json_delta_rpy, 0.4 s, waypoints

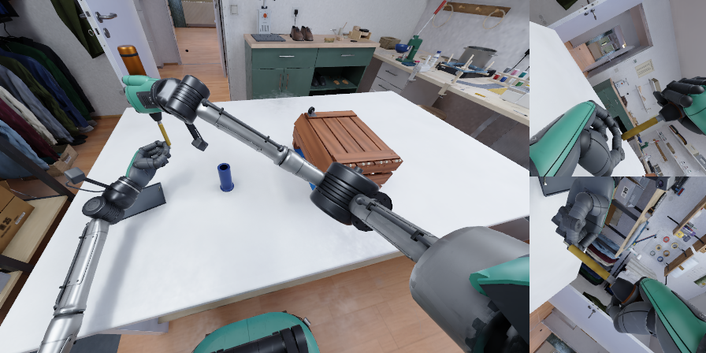R 683 135 1040, 99 1 -14, -3 99 -15, 0, tips 34 64 102, 20 39 66, 5 37 66, -9 34 62, -22 32 59. L 618 133 915, 26 -94 24, -96 -26 3, 0, tips 17 -42 106, 19 -50 107, 7 -45 63, -10 -43 57, -22 -41 52. Base. Head -14 37. Camera 163 -20 1243, 65 -19 -74, -23 -97 4

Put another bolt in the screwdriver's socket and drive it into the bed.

{"right": {"position": {"x": 0.1, "y": 0.8, "z": -2.2}, "rotation": {"roll": -0.1, "pitch": -0.5, "yaw": -0.3}, "thumb": {"thumb_x": -0.3, "thumb_y": 0.4, "thumb_z": 0.0}, "index": {"index_x": 0.8, "index_y": 7.1, "index_z": -9.0}, "middle": {"middle_x": 0.1, "middle_y": 10.0, "middle_z": -6.0}, "ring": {"ring_x": -0.9, "ring_y": 10.0, "ring_z": -7.9}, "little": {"little_x": 0.2, "little_y": 7.9, "little_z": -11.2}}, "left": {"position": {"x": 1.1, "y": -0.9, "z": -4.9}, "rotation": {"roll": 0.2, "pitch": 0.0, "yaw": 0.0}, "thumb": {"thumb_x": 2.5, "thumb_y": -12.5, "thumb_z": -9.0}, "index": {"index_x": 2.5, "index_y": 12.0, "index_z": -9.5}, "middle": {"middle_x": -0.5, "middle_y": 0.0, "middle_z": 2.0}, "ring": {"ring_x": 0.0, "ring_y": 0.4, "ring_z": 1.5}, "little": {"little_x": 0.0, "little_y": 0.1, "little_z": -0.4}}, "base": {"forward": 0.0, "left": 0.1, "turn_left": 0.0}}
